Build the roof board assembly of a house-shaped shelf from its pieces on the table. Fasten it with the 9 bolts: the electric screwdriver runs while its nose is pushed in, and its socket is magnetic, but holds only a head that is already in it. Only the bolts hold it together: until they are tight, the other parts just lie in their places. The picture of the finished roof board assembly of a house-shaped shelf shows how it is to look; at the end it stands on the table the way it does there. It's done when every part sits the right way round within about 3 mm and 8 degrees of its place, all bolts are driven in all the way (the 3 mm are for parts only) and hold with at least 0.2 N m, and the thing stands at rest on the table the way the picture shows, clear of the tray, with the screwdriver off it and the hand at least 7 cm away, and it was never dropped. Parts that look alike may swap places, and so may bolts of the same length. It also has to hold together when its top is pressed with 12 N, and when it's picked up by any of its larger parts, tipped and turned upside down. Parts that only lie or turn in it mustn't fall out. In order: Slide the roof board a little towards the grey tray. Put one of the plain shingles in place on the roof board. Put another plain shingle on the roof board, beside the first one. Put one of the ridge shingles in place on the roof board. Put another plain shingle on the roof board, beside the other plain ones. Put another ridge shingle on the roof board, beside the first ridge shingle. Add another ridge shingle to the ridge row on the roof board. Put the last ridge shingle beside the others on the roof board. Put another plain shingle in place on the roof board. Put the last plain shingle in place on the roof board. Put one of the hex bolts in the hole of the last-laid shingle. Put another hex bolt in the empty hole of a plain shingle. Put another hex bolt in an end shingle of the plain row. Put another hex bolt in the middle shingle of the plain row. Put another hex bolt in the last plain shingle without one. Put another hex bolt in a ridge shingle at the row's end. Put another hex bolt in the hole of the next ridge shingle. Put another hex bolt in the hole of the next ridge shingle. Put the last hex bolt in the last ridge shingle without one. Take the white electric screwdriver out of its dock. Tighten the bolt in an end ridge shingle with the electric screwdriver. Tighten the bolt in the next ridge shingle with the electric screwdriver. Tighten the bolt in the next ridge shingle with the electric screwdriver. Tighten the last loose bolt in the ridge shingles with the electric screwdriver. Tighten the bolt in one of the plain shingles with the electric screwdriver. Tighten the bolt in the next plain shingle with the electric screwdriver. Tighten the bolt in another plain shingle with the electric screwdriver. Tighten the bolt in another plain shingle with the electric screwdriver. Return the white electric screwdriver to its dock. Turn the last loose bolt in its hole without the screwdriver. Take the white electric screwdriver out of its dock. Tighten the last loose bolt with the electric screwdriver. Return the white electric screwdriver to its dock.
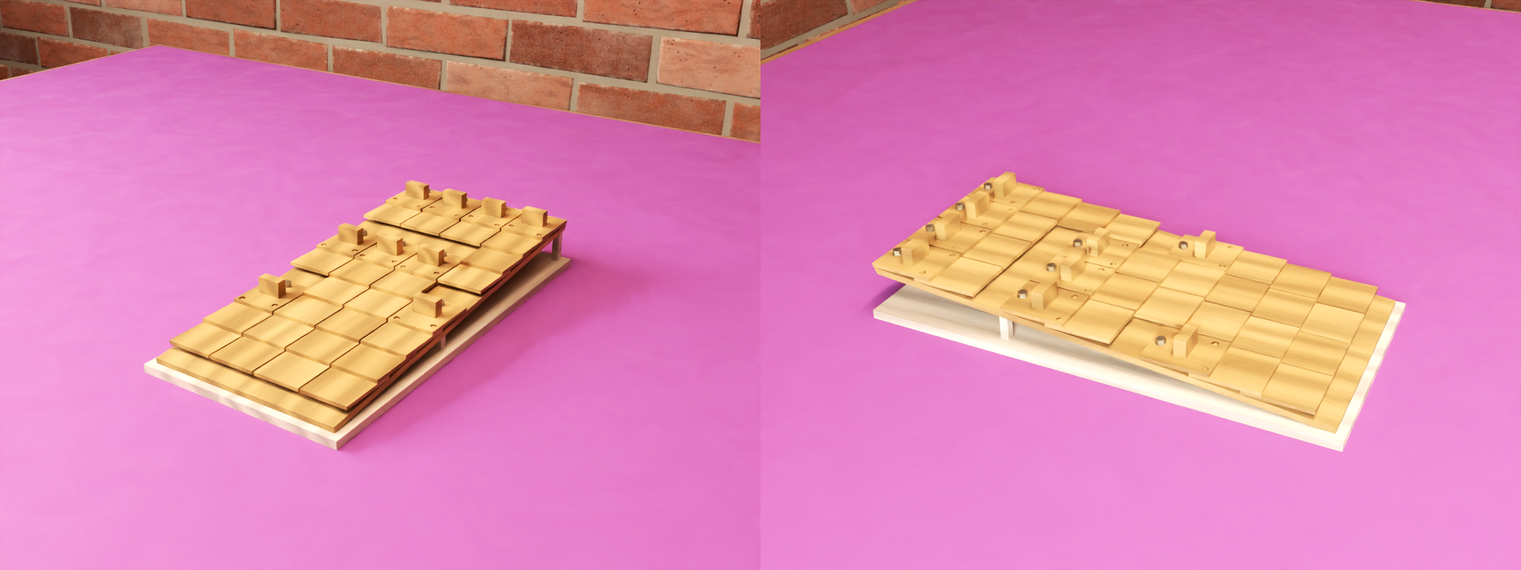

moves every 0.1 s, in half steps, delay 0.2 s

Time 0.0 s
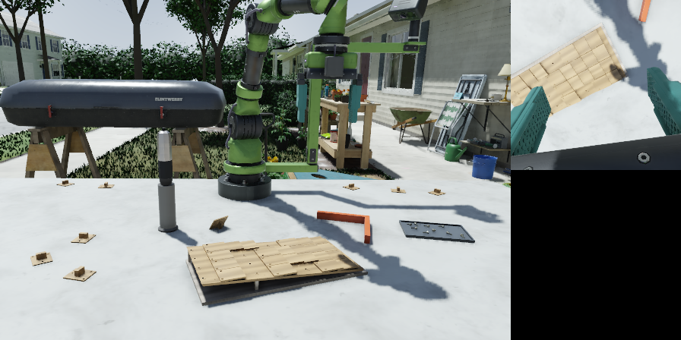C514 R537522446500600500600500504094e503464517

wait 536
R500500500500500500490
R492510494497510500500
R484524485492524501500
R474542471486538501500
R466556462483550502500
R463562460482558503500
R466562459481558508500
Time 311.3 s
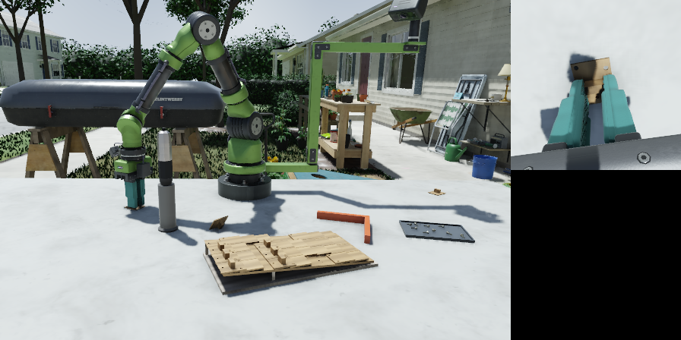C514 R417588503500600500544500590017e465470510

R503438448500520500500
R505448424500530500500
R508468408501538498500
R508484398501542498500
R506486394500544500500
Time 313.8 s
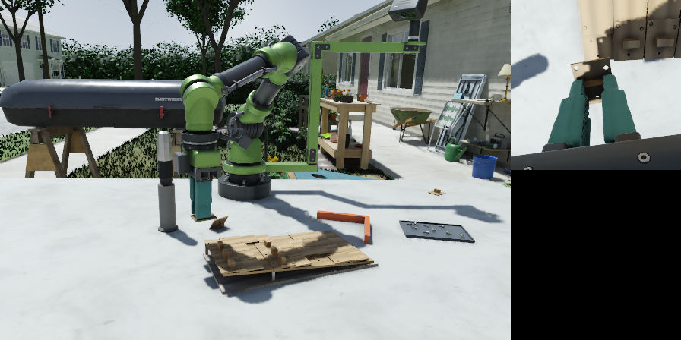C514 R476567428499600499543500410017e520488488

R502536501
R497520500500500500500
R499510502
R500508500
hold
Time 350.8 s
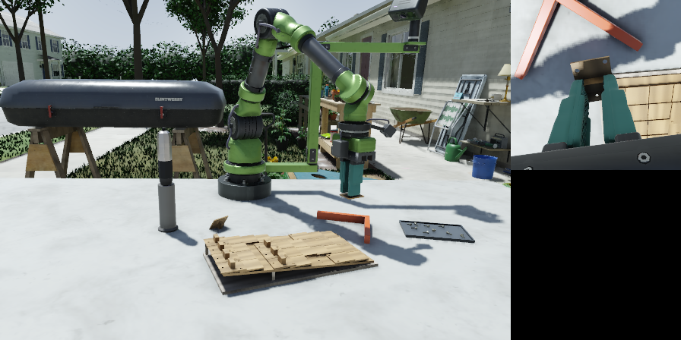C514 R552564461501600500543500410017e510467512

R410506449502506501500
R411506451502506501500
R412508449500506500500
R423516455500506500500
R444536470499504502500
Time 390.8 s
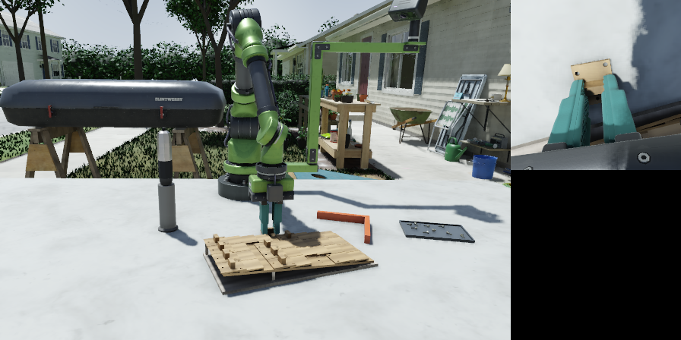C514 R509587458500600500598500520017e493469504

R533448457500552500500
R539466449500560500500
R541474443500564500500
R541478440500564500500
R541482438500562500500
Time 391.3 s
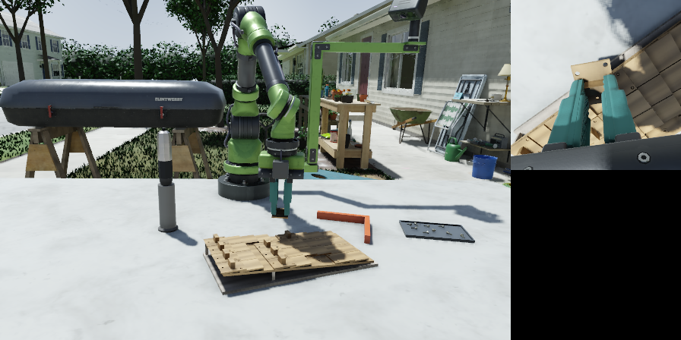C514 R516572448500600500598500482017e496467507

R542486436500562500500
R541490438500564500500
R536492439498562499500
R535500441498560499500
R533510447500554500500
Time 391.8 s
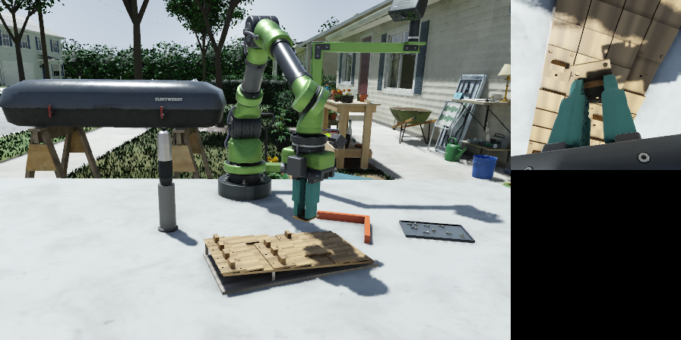C514 R527567432500600501571501430017e504474497

R525532463500540500500
R514548480498524499500
R508552491
R504544495
R501528498
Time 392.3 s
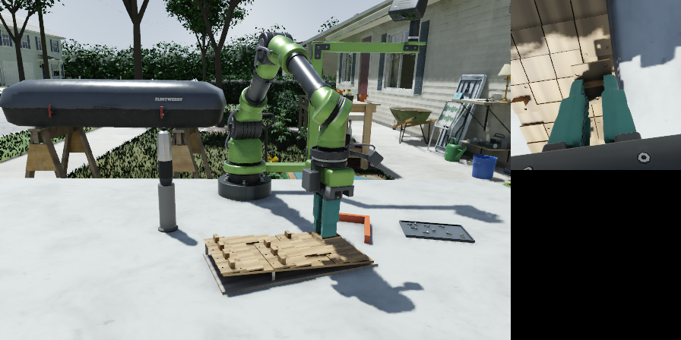C514 R534573420500600501535501407017e511485487

R500514500
R499508502
R497504500
hold
R500500500
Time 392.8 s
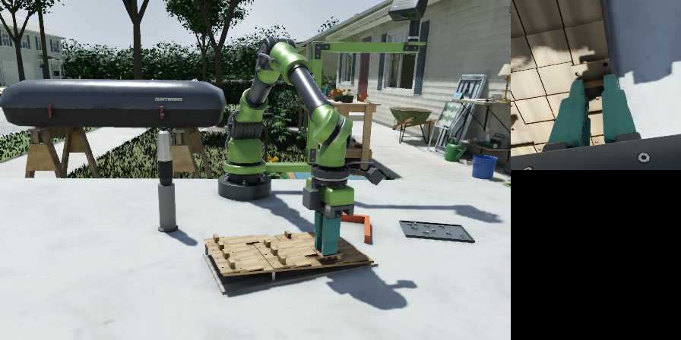C514 R535580420500600500535500406017e512487485

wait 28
R500502500
R500506500
R500510500
R498510499
R498510499
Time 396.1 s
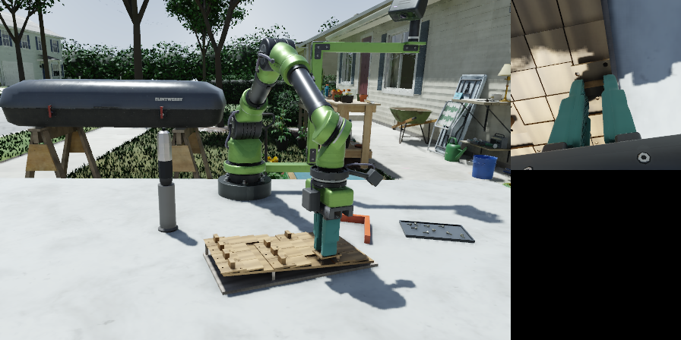C514 R534581420500600500535500406017e512488485

R500510500
R500510500
R500508500
R499508502
hold
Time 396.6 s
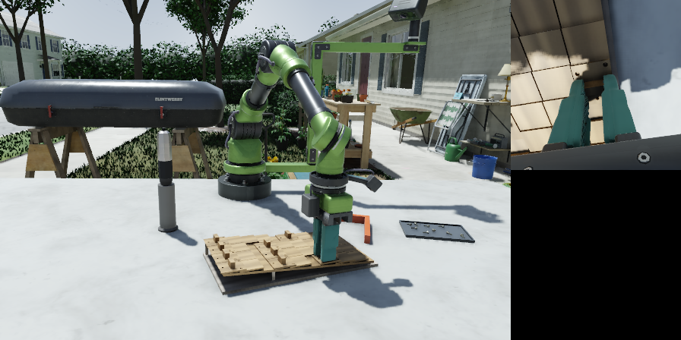C514 R534583419500600500535500406017e512489484

hold
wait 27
R497506500502500501509
hold
R499504502
R499504502499500502500
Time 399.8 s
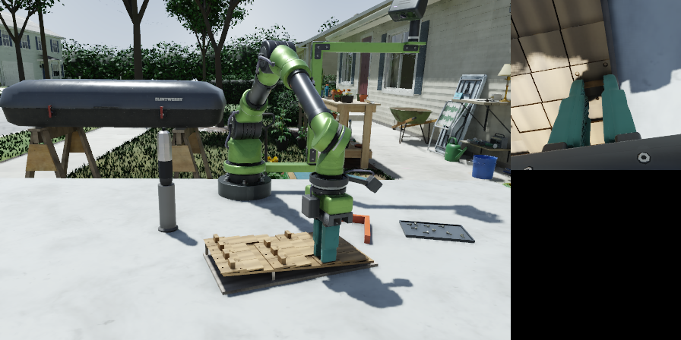C514 R534584419500600500535500406017e512489484

hold
hold
hold
hold
hold
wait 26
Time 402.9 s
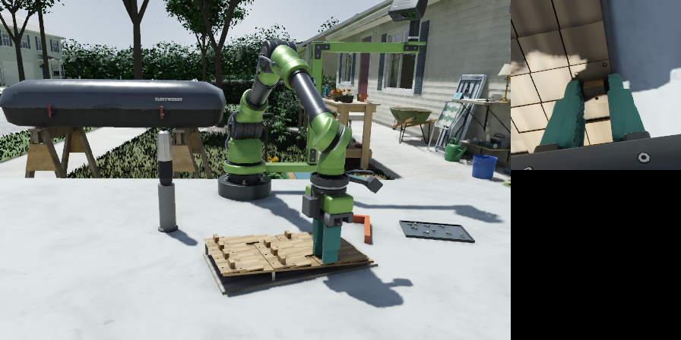C514 R534584419500600499535499406026e513489484

hold
hold
hold
hold
hold
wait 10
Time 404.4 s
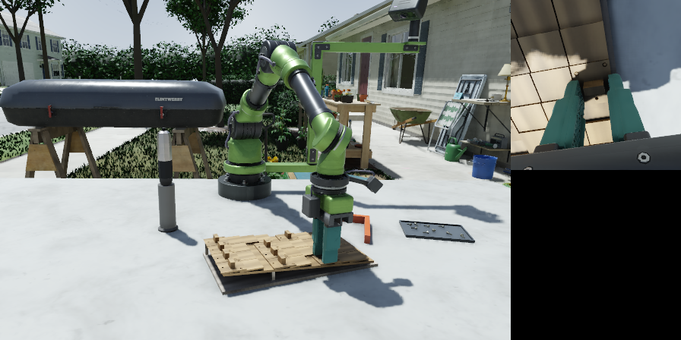C514 R534584419500600499535499406026e513489484

hold
hold
hold
hold
hold
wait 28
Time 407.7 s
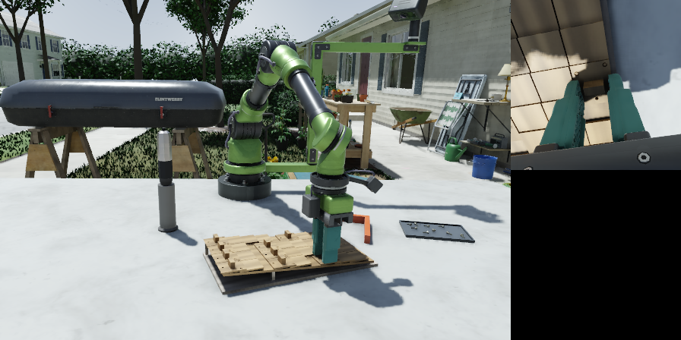C514 R534584419500600499535500406026e513489484

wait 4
R499502502
R499492502
R499476502500500500540
R503454505500494500540
R514438514500484500540
R532446531500466500540
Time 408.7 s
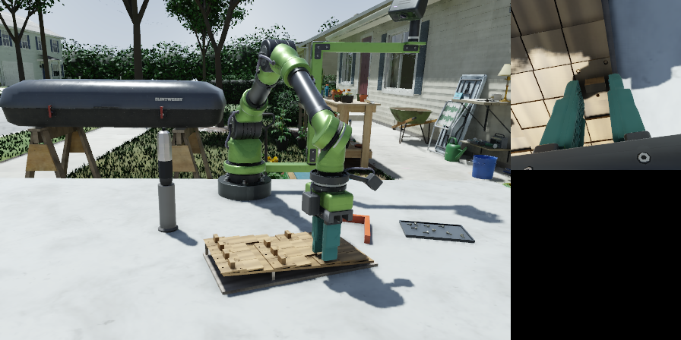C514 R534582420500600500535500406026e512488485

R547464546500450500540
R555474555500440500540
R558476558500438500534
R557478557502438501500
R557480557502438501500
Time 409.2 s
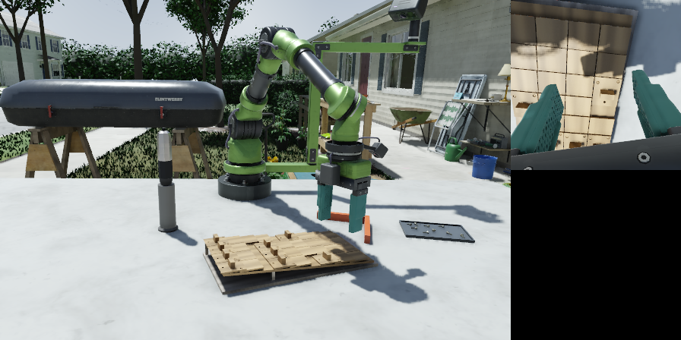C514 R544569429500600499566499425075e513480493

R558482555501438498500e502488517
R561486555501438498500
R560488556500440500500
R560490559500440500500
R558494558502438501500
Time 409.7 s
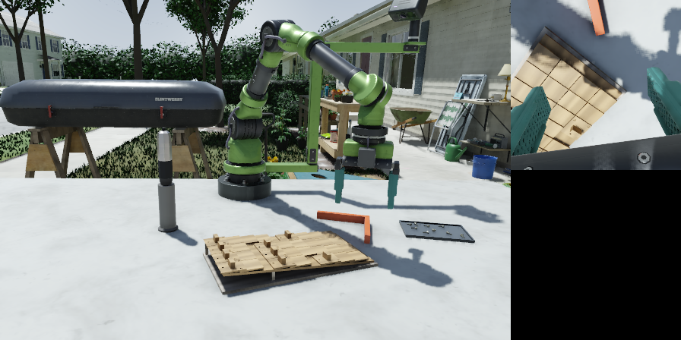C514 R559564444500600500597500474094e514475499

R561496555502438501500
R564496555500438500500
R560498556500438500500
R558500558500440500500
R560502556501440498500
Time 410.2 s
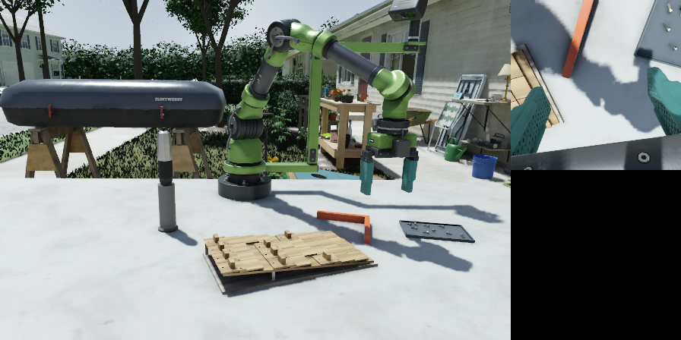C514 R576562460500600500595500532094e519475503

R557502554501442498500
R550502549500448500500
R538502539500460500500
R525502526500474500500
R513502513500488500500
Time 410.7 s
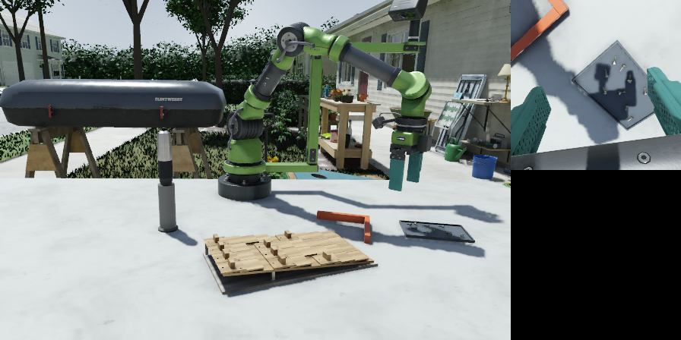C514 R591563475500600500564500577094e525477504

R505500504500496500500
hold
hold
hold
hold
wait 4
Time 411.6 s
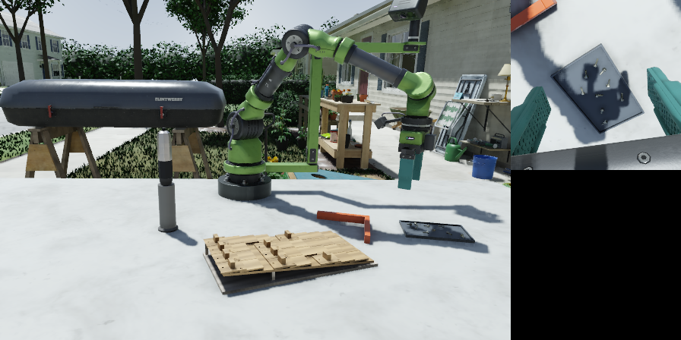C514 R595563478500600500554500584094e527478504

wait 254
R501500498498500499460
R509502492496508492460
R518502484491518485460
R530504476482528478500
R540506470474536471460
R542506467470542470460
R542508464467542473460
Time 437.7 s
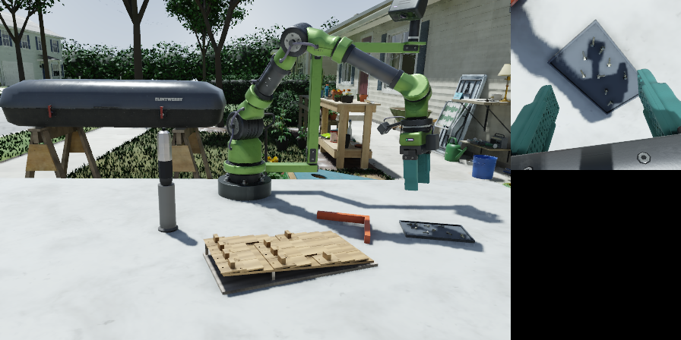C514 R600564474512599489567500575070e526477506

R542512464466542475463
R542514464462542477500e549516538
R541520466461542481500e560530531
R541526469460542483500e568546524
R542530470457542486500e572564513
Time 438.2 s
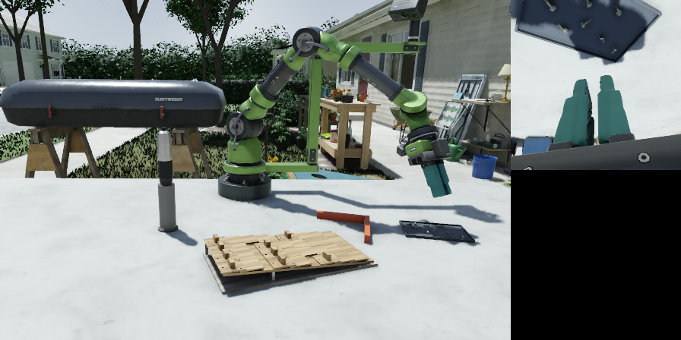C514 R611567465522585452590501543011e534477515

R541534474459540490500e571582496
R531544478468530492500e558582486
R518552484478518495500e543572486
R508548491488510498500e525552485
R503536497e511532483
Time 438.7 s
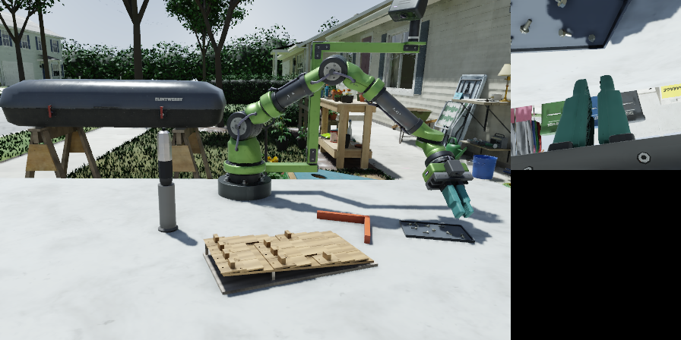C514 R621577458509563423599500511011e552495516

R500518497
hold
hold
hold
hold
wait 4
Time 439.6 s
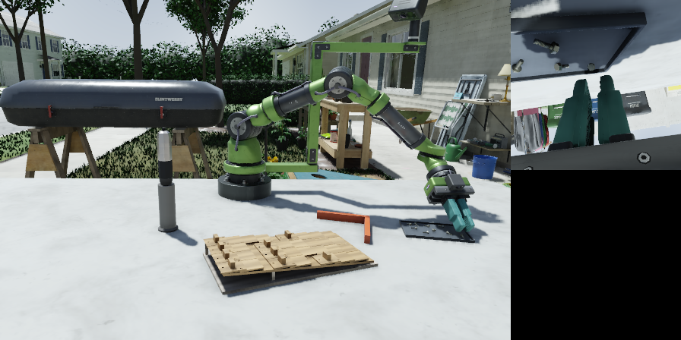C514 R621583457507560420600500508011e556503513

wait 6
R500506500
R499512502e500510490
R500514500
R500514500e500512487
R502510501
R500506500e499508489
R500504500
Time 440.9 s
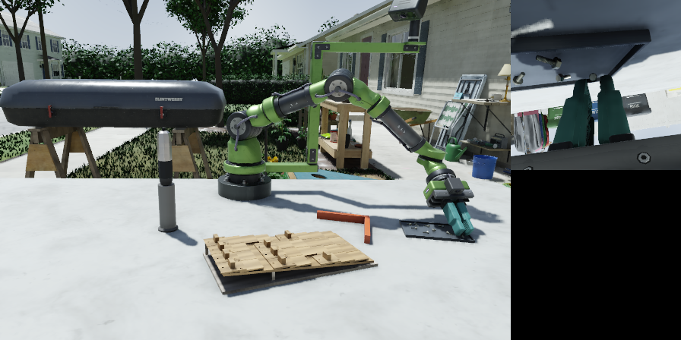C514 R621586457507560420600500508011e556505511

R500504500
hold
R499504502502500501489
hold
hold
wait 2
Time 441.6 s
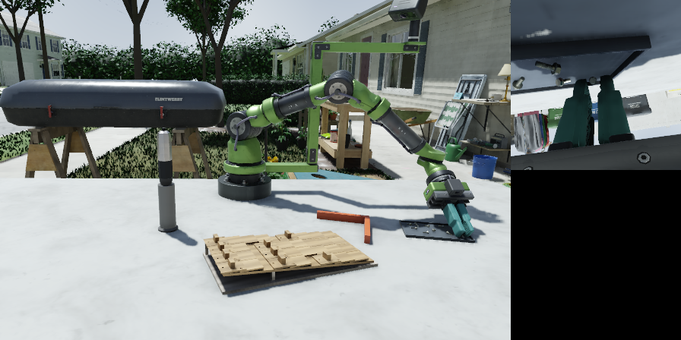C514 R621586457507560420600500508011e555506510

hold
hold
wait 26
R500496500
R500482500e492492494
R500458497
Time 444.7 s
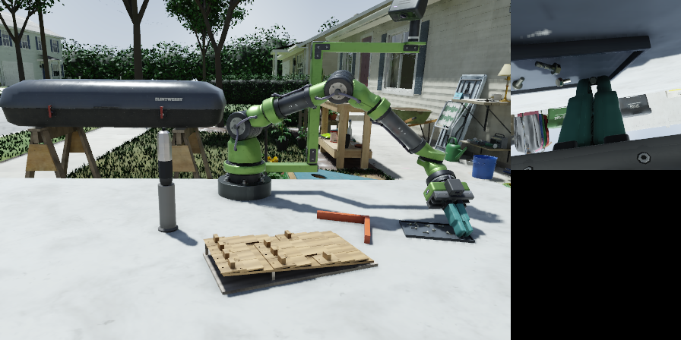C514 R622586457507560420600500508006e555506510

R497436497
R482426490506508499500
R452432476517520501500
R427448463526530500500
R413466458533536498500
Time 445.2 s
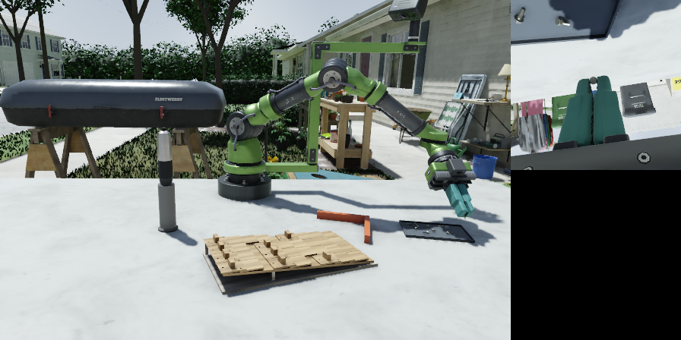C514 R620574456505562421600500506006e551498509

R408480458535540495500
R405484458533540494500e444482454
R406486460533540491500
R405490456533538488500
R406494454531538487500
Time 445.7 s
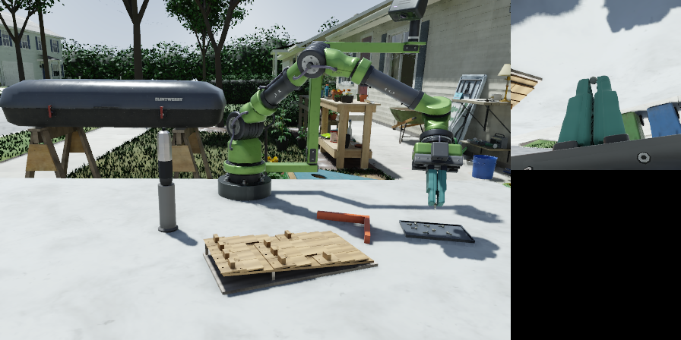C514 R594565444484583447595500470006e537489500

R408500458528538484500
R407502463527538483500
R407506465525538482500
R408510467525536479500e424502466
R408512467523536478500
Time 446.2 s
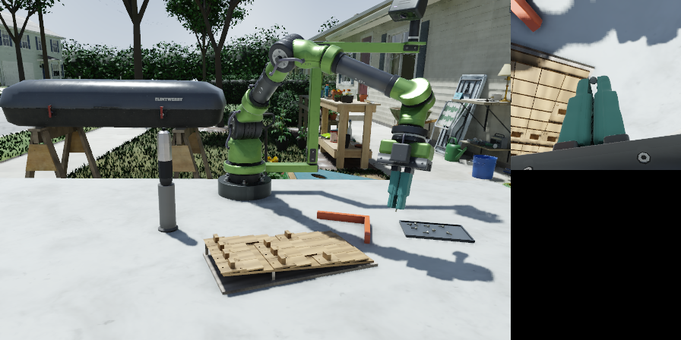C514 R569564433484596479578499438006e519486490

R408512467522536476500
R407510468520536475500
R408512467517536475500
R413516468513534475500
R427524472511528478500e429520486
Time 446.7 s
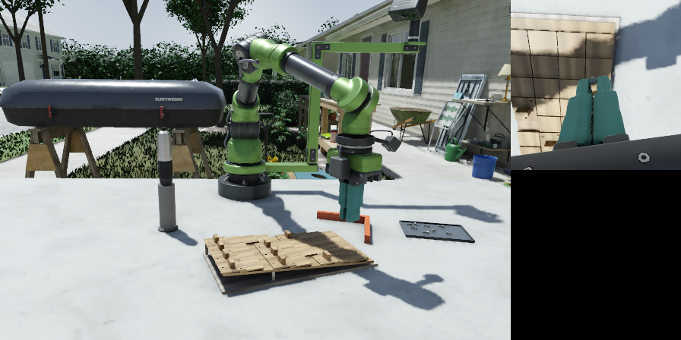C514 R544567424503600502553500415006e499487483

R448536478508520484500
R470544486505512491500
R491546492
R500538497
R503522500
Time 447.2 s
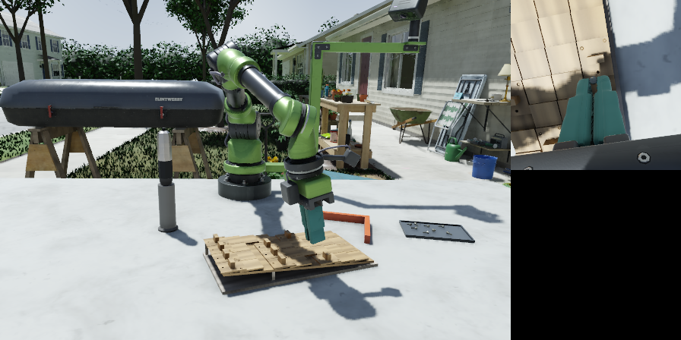C514 R530574418519598507535500406006e483492479

R501510498
R500506500
R500504500
hold
hold
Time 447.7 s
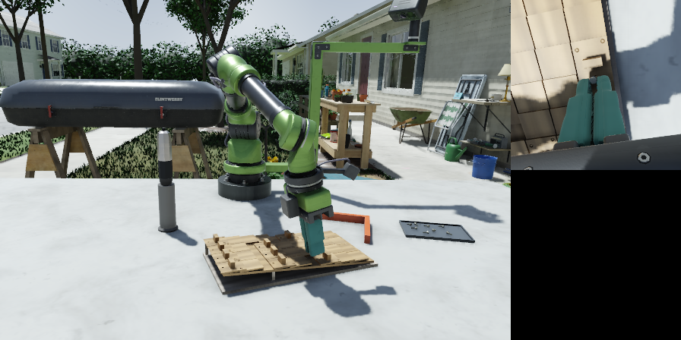C514 R530580418519598507535500406006e483495477

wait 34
R500502500
R501506498
R503510497
R503510497
R498510499
R498508499
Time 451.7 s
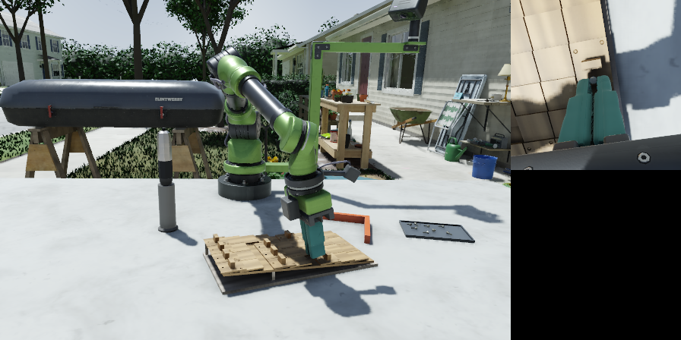C514 R530581418519598507535500406006e484496476

R497508500
R497506500
R497506500
hold
hold
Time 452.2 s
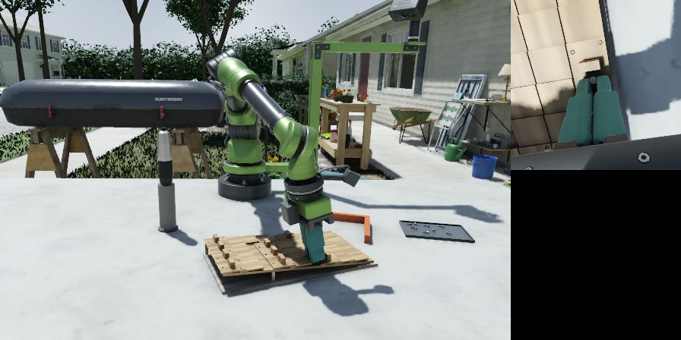C514 R530583418520598507535500406006e484497476

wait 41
R497502500
R496498499
R497498500
hold
R500502500
R499504502
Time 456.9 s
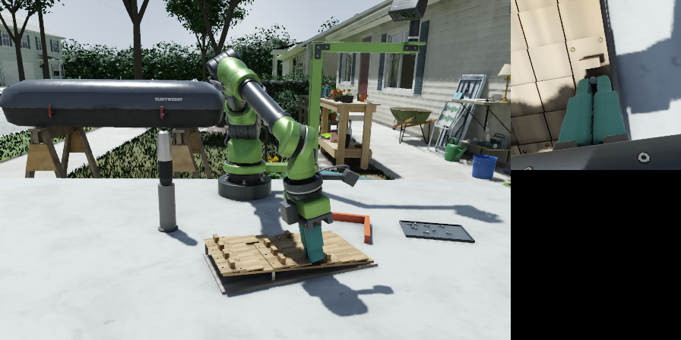C514 R529583418519598507535500406006e484496476

hold
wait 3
R500504500
R501504498
hold
hold
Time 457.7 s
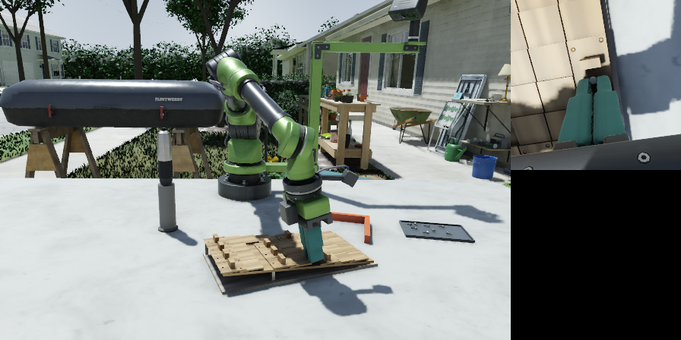C514 R529583418519598507535500406006e483496476

R503502500
hold
R502504501
R500504500
hold
hold
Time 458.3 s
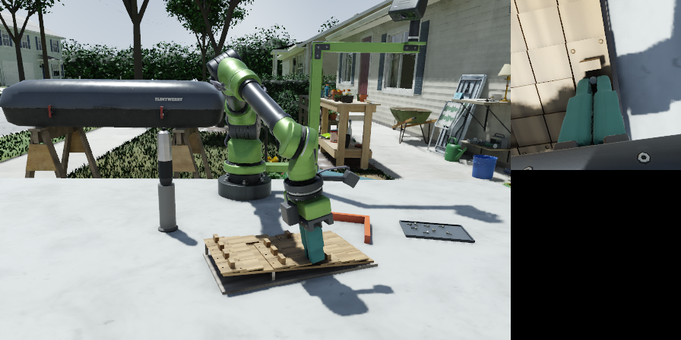C514 R530584418519598507535500406006e484497476

hold
hold
hold
hold
hold
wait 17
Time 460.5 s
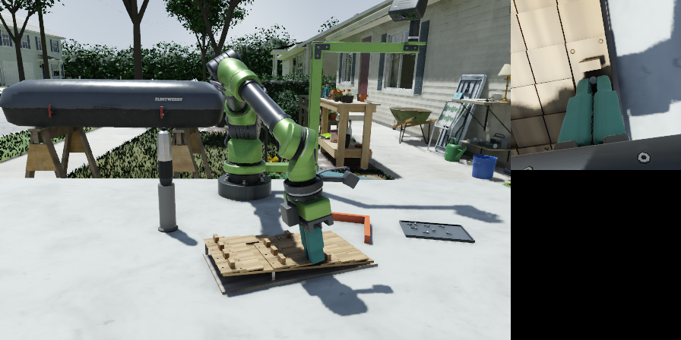C514 R530584418519598507535500406006e484497476

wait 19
R498502499
R498502499500500500514
R498500499500500500506
hold
hold
hold
hold
hold
hold
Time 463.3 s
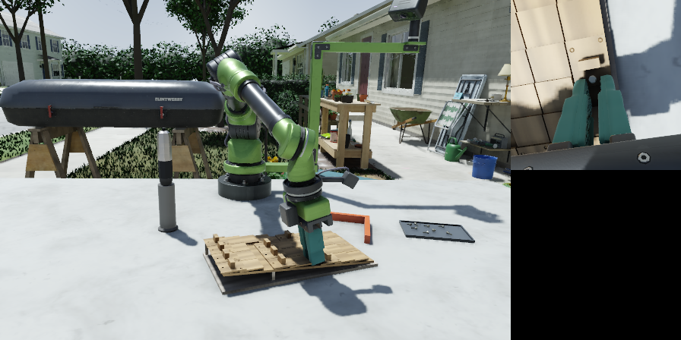C514 R529584417519598507535500406012e484497476

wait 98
R500490500
R500474500500500500503
R509456502499496502500
R519442508498490506500
R542450519493474515500e537474515
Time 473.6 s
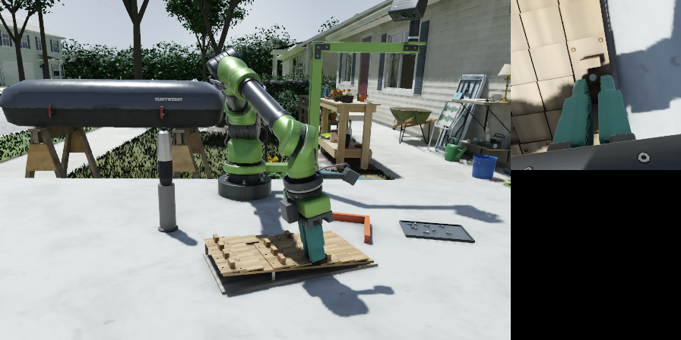C514 R529581417519598507535500406012e484496476

R567470529487460523503
R582484539484452526496
R584484540481448526500
R582486539478448524500
R581488537476450519506
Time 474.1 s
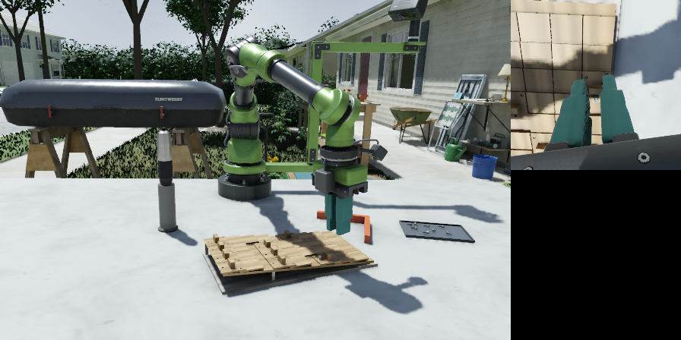C514 R543571423503600502559499419015e496489481

R582490539475450518500e551484526
R584492540473450517500
R586496540471450513500
R588502538471448510500
R585504538471448507500
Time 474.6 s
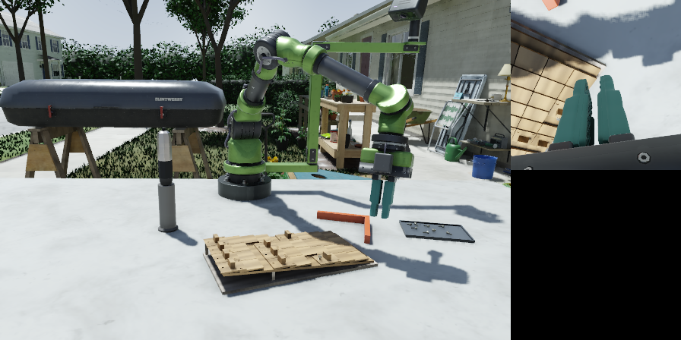C514 R565568434489597476590500456011e512484488

R582504541469450503500
R581506546469450500500
R582510549468450498500e529496524
R583512547468450495500
R580514547469450493500
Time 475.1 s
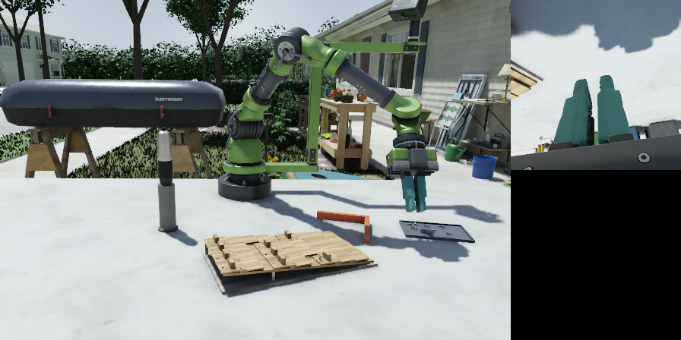C514 R588569445502585447600500503011e523481497

R579516546472450490500
R575520544473450489500
R561532536479462488500
R541546526486476491500
R523544513494486495500
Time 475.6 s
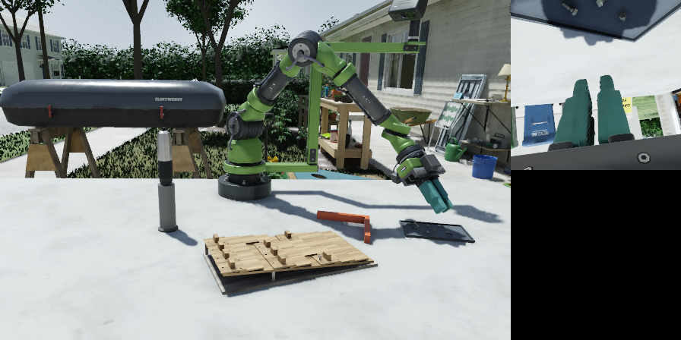C514 R610573458536566434587500548011e532483502

R511536506
R503522500
hold
hold
hold
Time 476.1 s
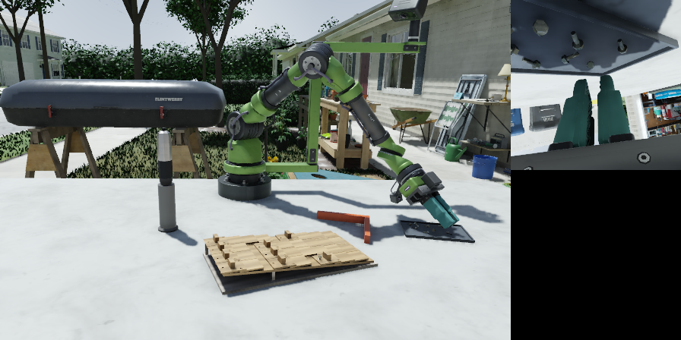C514 R616583462547561436581500559011e537490500

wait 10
R500502500
R501506498
R501512498
R501514498
R501512498
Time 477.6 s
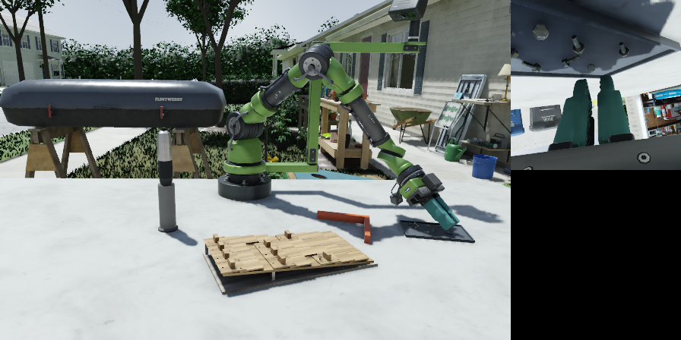C514 R616584461547561436581500559011e538491499

R500510500
R500508500
hold
hold
R499502502500500500495
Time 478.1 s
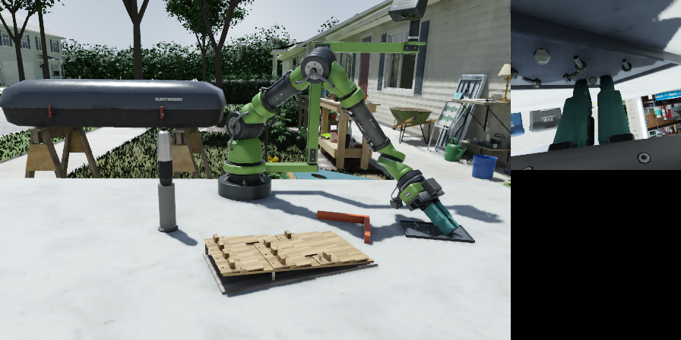C514 R616586461547560435581500559011e539493499

hold
hold
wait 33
R500500500
R500490500
R501472498
